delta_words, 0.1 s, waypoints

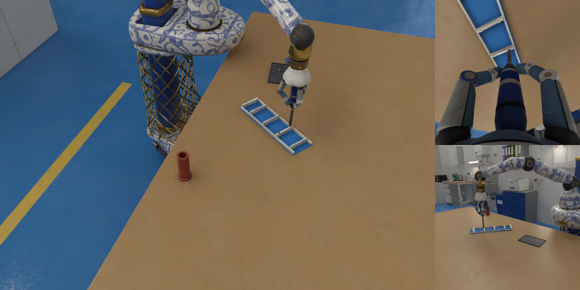R 255 912 1119, 0 100 -5, 95 -2 -30, 20, tips 0 -17 145, 23 11 145, -8 8 145. Base. Camera 1056, -1 71 71, 100 1 0

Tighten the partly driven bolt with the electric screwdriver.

R up 2 tipaway 0 close 2t500527483i464477473m530482472 B500499500
